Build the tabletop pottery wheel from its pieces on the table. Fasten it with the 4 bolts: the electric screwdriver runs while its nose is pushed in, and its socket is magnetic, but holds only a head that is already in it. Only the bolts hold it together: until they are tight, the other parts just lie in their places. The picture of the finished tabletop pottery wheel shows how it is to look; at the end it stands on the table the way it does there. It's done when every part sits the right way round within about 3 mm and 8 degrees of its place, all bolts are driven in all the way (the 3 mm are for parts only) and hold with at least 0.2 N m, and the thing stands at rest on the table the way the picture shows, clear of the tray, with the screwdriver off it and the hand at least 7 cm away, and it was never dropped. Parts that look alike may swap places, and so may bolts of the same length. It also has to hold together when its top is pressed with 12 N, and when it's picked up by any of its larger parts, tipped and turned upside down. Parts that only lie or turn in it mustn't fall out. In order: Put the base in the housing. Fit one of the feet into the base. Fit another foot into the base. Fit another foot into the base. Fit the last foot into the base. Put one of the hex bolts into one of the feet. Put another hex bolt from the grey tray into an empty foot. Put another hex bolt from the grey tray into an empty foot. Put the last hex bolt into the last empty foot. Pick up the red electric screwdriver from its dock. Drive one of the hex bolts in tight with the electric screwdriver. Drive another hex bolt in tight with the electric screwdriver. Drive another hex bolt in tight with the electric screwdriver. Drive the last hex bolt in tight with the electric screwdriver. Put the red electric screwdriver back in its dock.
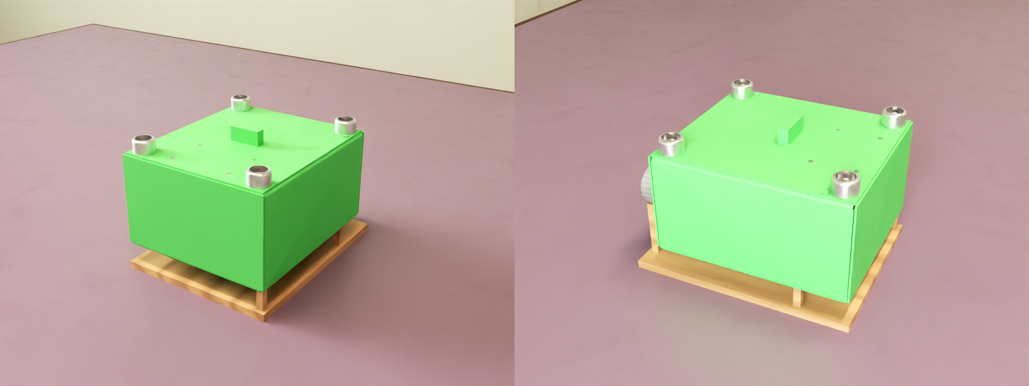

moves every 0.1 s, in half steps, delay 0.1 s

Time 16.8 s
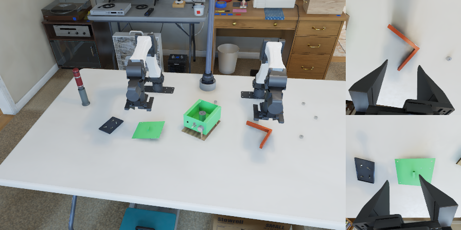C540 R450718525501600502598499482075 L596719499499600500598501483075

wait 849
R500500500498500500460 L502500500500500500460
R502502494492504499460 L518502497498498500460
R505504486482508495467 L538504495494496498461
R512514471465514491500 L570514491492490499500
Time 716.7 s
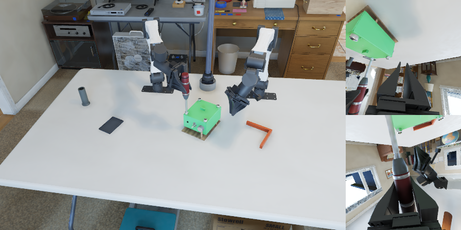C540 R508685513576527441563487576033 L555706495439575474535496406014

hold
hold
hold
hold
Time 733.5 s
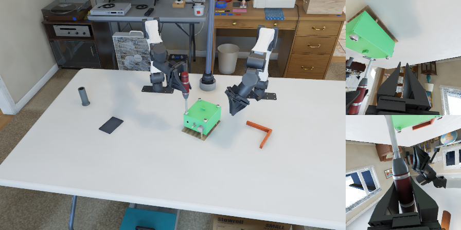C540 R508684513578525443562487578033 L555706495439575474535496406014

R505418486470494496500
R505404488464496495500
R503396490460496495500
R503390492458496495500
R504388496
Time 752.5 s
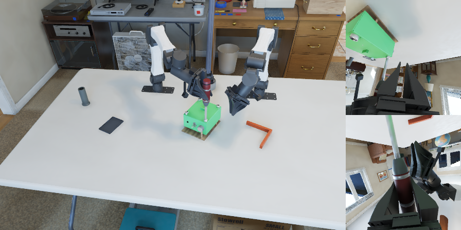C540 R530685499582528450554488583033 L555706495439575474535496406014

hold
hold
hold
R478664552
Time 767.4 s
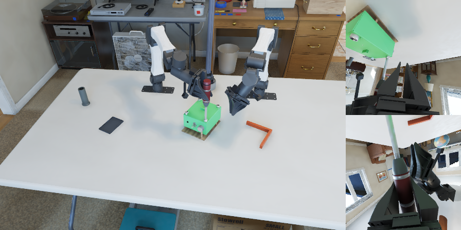C540 R530686499583528451554488583033 L555705495439575474535496406014

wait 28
R477652546562506521500
R481618536547504515500
R486580525533502508500
R491544513518500503500
R496510500506498500500
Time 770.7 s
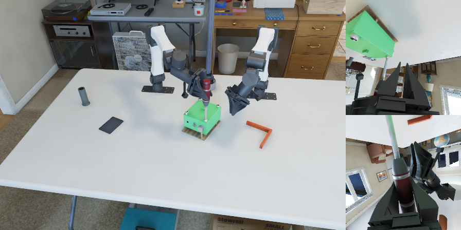C540 R529684499583526451553488584033 L555705495439575474535496406014

R504476494492496497500
R507442489479494494500
R507414489471496492500
R510392493465496491500
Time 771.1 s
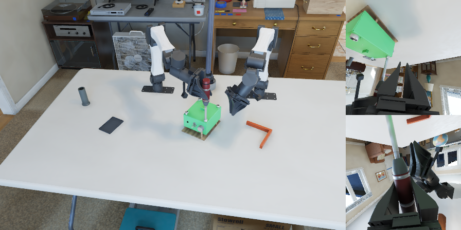C540 R530683499584525452551488585033 L555705495439575474535496406014

R506382494461496489500
R502376494459498487500
R502380498
R502382500
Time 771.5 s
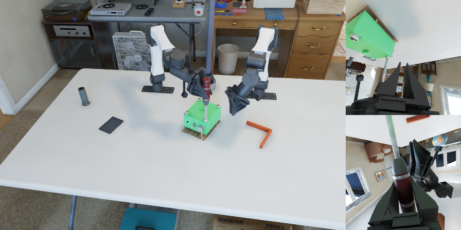C540 R530682499585524452551489585033 L555705495439575474535496406014

R500384502
R500390504465498491500
R507394512469496492500
R516400523475492492500
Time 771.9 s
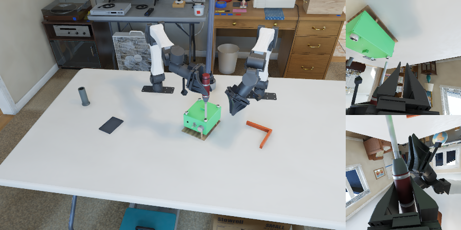C540 R530677500585521452551491586033 L555705495439575474535496406014

R532416548477486492500
R550430575475480492500
R561438594475478492500
R562448600475476490500
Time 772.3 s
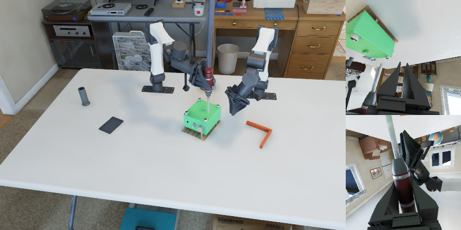C540 R534674508588521457545492589033 L555705495439575474535496406014

R559450592477478490500
R552450580479482488500
R545452563481486489500
R537456541481488489500
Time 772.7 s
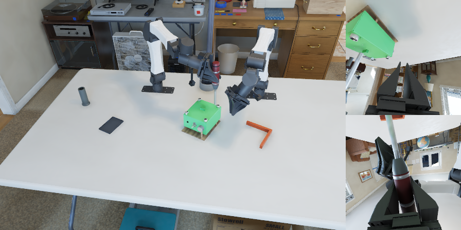C540 R544676523592521468535492593033 L555705495439575474535496406014

R529466516485492491500
R522472498487496491500
R515470491
hold
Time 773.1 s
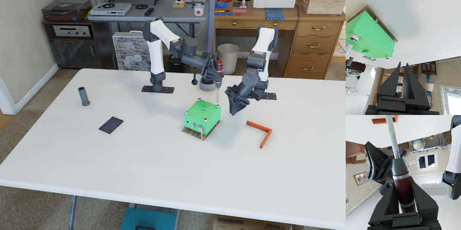C540 R547678528593523472531491595033 L555705495439575474535496406014

hold
hold
hold
hold
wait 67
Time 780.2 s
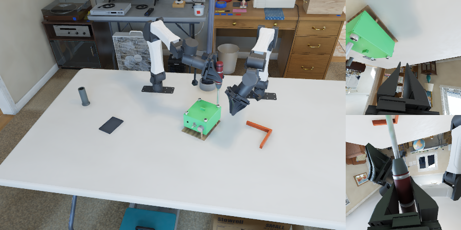C540 R547679527593523472531490595033 L555705495439575474535496406014

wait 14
R511458489
R509450487481498489500
R509440485479498488500
R509436487477498488500
R511438487
hold
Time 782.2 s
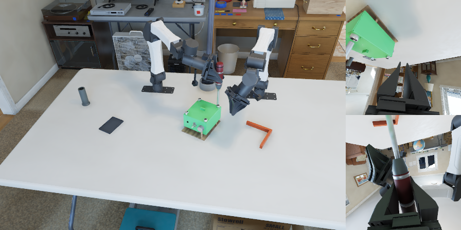C540 R547680527593523472531490595033 L555705495439575474535496406014

hold
hold
hold
hold
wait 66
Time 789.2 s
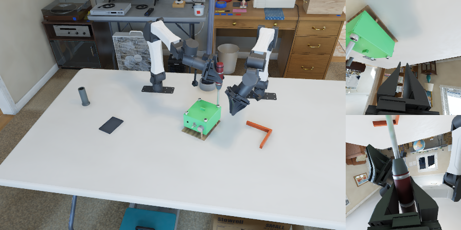C540 R547680527593523472531491595033 L555705495439575474535496406014

R509442489479498488500
R511452489483498489500
R511460489485498491500
R511460487
R509458489
R509454489
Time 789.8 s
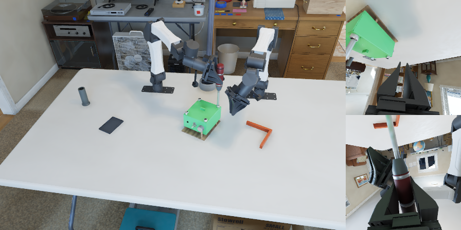C540 R548681526593525472531490595033 L555705495439575474535496406014

R507454491485498489500
R504454496
R506458498487498491500
R512466493491500491500
R511470491493500490500
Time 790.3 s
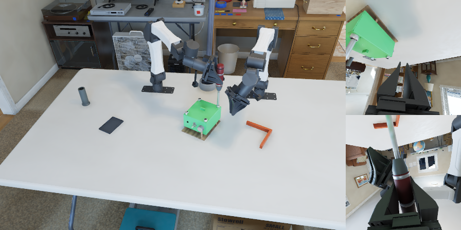C540 R548681526593525472531489595033 L555705495439575474535496406014

R511468491495500488500
R508466493
R504460500487498493500
R500458500483496493500
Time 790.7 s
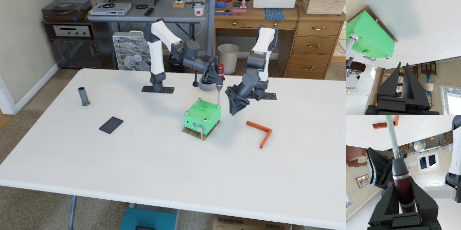C540 R548681526593524472532487594033 L555705495439575474535496406014

R496458498482498495500
R500462496
R505468492487500493500
R507470489489500493500
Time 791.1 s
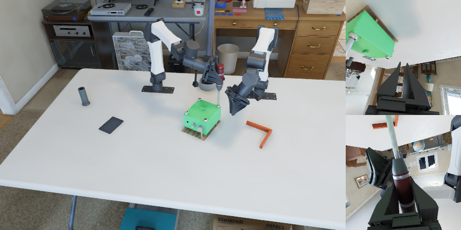C540 R548681526593524472531488594033 L555705495439575474535496406014

hold
hold
hold
hold
hold
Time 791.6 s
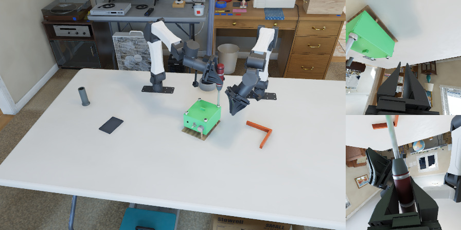C540 R548681526593525473531488594033 L555705495439575474535496406014

hold
hold
hold
hold
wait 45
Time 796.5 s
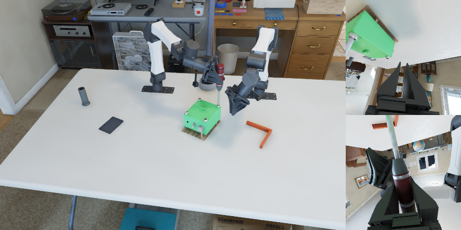C540 R548681526593524473531488594033 L555705495439575474535495406014

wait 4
R505468490
R501462490483502493500
R499460488479502494500
R495462488
R497464492
R498466496483500493500
R500474498490500495500
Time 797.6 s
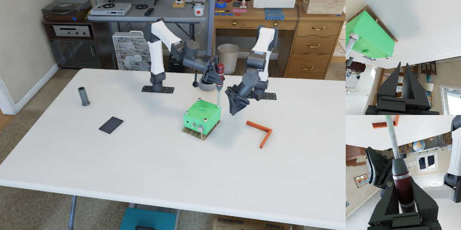C540 R548681526593524472531489594033 L555705495439575474535495406014

R500504498498500500500
R498536498509502507500
R494568504519502515500
R489598511530504522500
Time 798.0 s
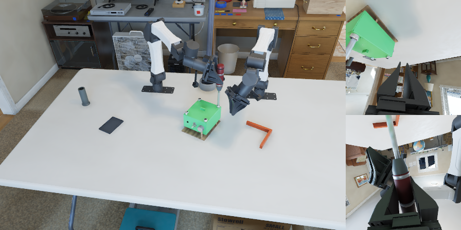C540 R548682526593525472531490594033 L555705495439575474535495406014

R481624519540504527500
R474646528549506532500
R469662536555506538500
R463672539559506540500
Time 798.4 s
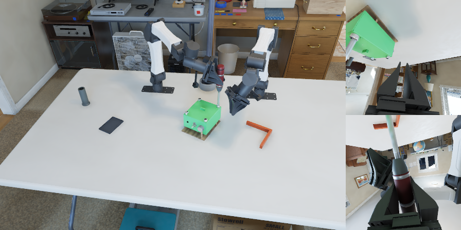C540 R548684526592526472532489594033 L555705495439575474535495406014

R463672541561506540500
R465672543
hold
R465672543
hold
hold
hold
hold
hold
hold
hold
hold
R465672541
hold
R465672543
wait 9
R463674543
hold
hold
hold
hold
R465674543
hold
hold
hold
hold
hold
hold
hold
hold
R465676541
hold
hold
hold
hold
hold
R465676543
hold
hold
R465676543
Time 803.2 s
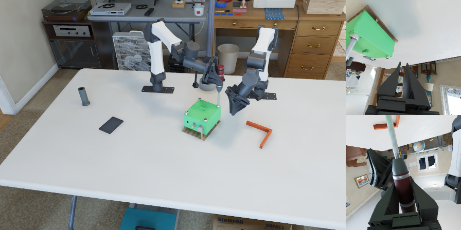C540 R548684525592527472532489594033 L555705495439575474535495406014

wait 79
R465670541557506540500
R474622530544504529500
R483564517527502514500
R493524513512500505500
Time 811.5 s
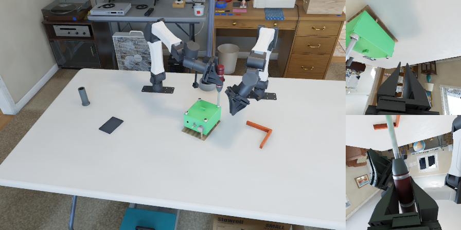C540 R547684525592526472532488594033 L555705495439575474535495406014

R501492508502498498500
R502468502492498495500
R506446500485498491500
R504448502487498491500
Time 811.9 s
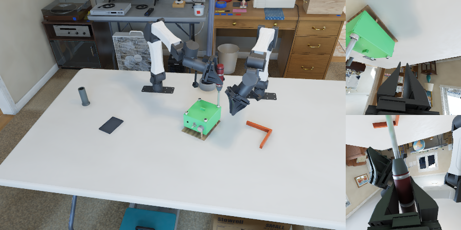C540 R548682526593524473531489595033 L555705495439575474535495406014

R504452506491496493500
R505456510493496492500
hold
R504452504489498491500
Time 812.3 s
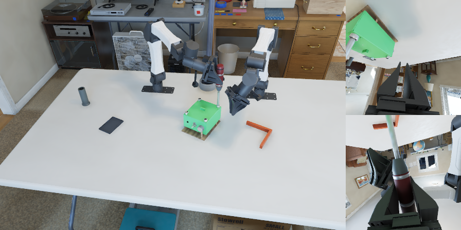C540 R548682527593525473531487594033 L555705495439575474535495406014

R504450500487498491500
R504450500485498491500
hold
hold
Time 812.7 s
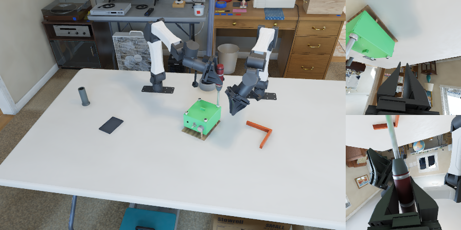C540 R548682526593525473531488594033 L555705495439575474535495406014

hold
hold
hold
hold
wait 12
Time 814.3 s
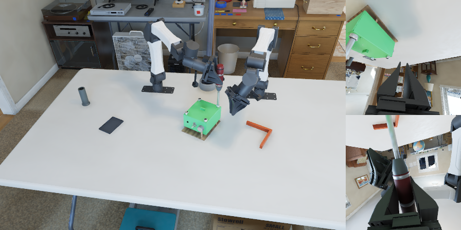C540 R548682526593525473531488594033 L555705495439575474535495406014

hold
hold
hold
hold
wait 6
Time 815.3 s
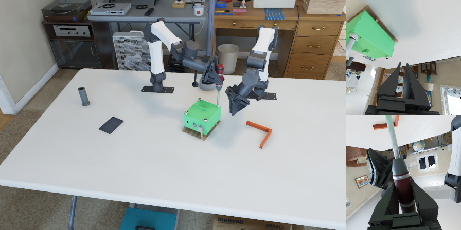C540 R548682526593525473531488594033 L555705495439575474535495406014

hold
hold
hold
hold
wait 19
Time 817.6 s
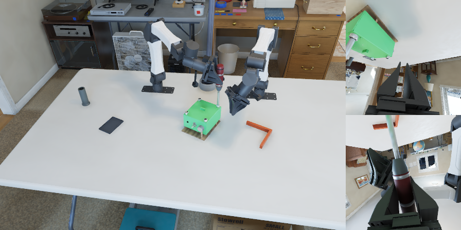C540 R548682526593525473531488594033 L555705495439575474535495406014

hold
hold
hold
hold
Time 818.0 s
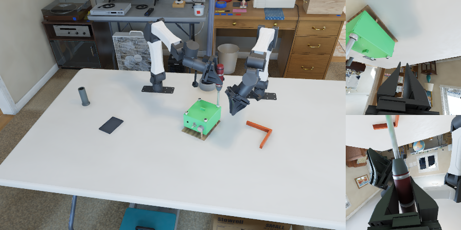C540 R548682526593525473531488594033 L555705495439575474535495406014

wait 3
R506464496487500493500
R507476491
R507480489489502493500
R507480489
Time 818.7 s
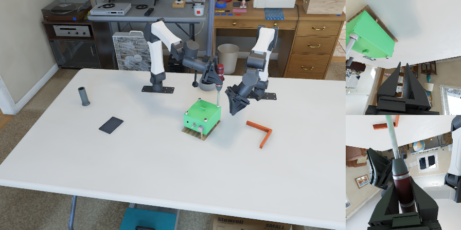C540 R548682526593525473531488594033 L555705495439575474535495406014

R507480489492500495500
R507482489492500495500
R506500496498500498500
R502522500504502504500
R496550504515502511500
R489582513525504518500
R483610519536504523500
R478636526546506529500
R472654534553506534500
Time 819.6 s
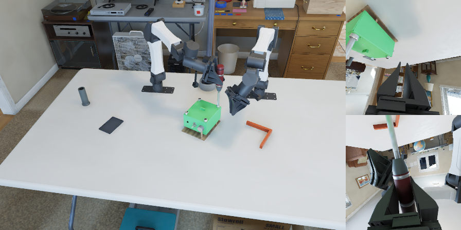C540 R548683526592526472532487594033 L555705495439575474535495406014

R467666541559506538500
R465670543
R467668545559504538500
hold
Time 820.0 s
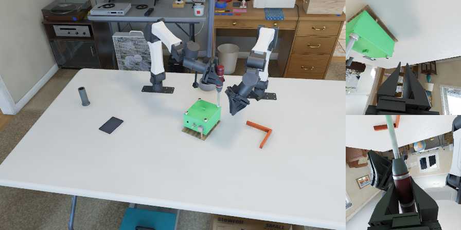C540 R547684525592527471533487594033 L555705495439575474535495406014

R467666545
hold
hold
R467664543
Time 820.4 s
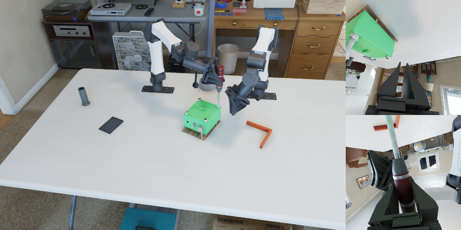C540 R547685525592527472533487594033 L555705495439575474535495406014

hold
hold
R469664544
hold
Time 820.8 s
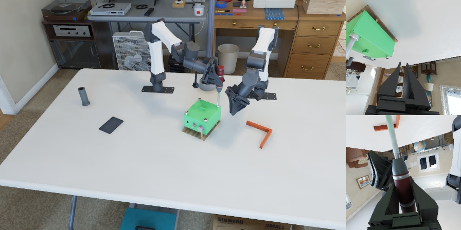C540 R547685525592527472533487594033 L555705495439575474535495406014

R467664541
hold
R469666544
hold
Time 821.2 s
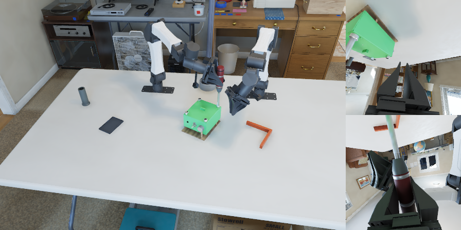C540 R547685525592527472533486593033 L555705495439575474535495406014

hold
R467666541
hold
hold
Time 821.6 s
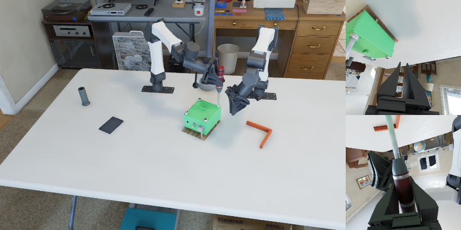C540 R547685525592527472533486593033 L555705495439575474535495406014

hold
hold
R467664541
hold
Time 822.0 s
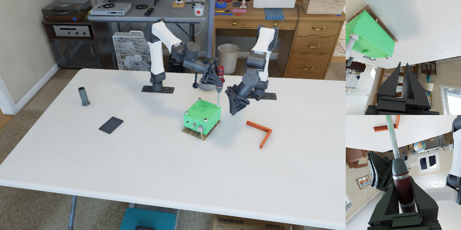C540 R548685525592527472533486594033 L555705495439575474535495406014

hold
R469662542
hold
hold
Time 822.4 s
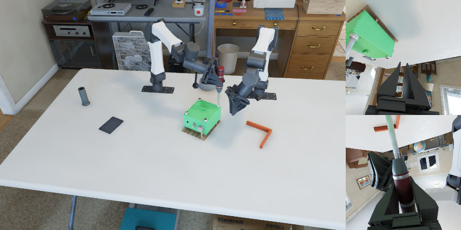C540 R548685525592527472533486594033 L555705495439575474535495406014

hold
hold
hold
hold
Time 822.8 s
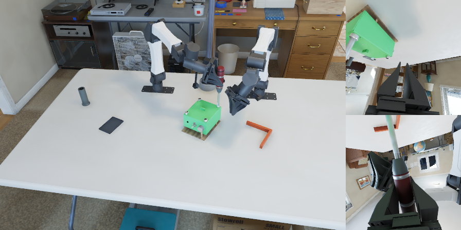C540 R548685525592527472533486593033 L555705495439575474535495406014

hold
hold
hold
R465660543
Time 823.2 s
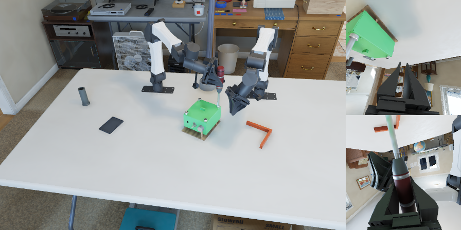C540 R548686525592528472533486593033 L555705495439575474535495406014

hold
R467660543
hold
hold
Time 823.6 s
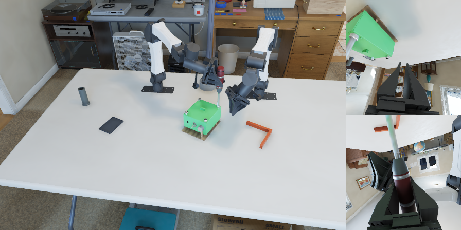C540 R547686525592528472533486593033 L555705495439575474535495406014

hold
hold
hold
hold
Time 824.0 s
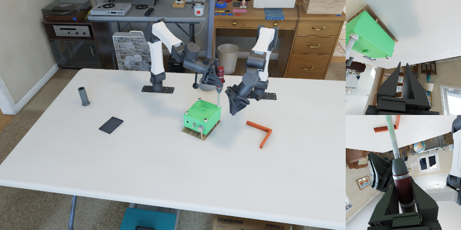C540 R548686525592528472533486594033 L555705495439575474535495406014

R465660543
hold
hold
hold
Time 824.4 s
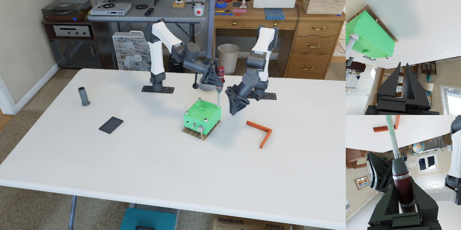C540 R548686525592527473531487594033 L555705495439575474535495406014

R467660541
hold
R465660541
hold
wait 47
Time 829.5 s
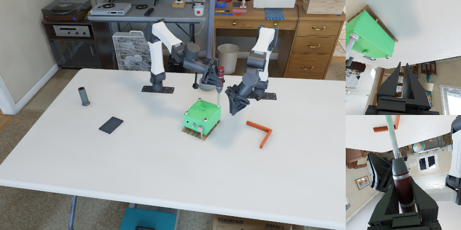C540 R548686526592528473532486594033 L555705495439575474535495406014

hold
hold
hold
hold
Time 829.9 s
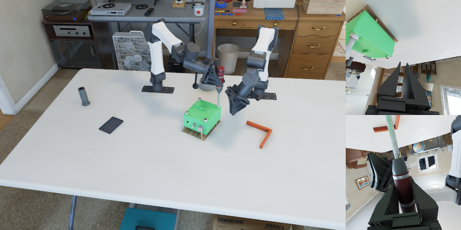C540 R548686526592527473532486594033 L555705495439575473535495406014

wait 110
R470632532548506530500
R477580518534502520500
R487542509521500510500
R494518502510496505500
R502492496498496500500
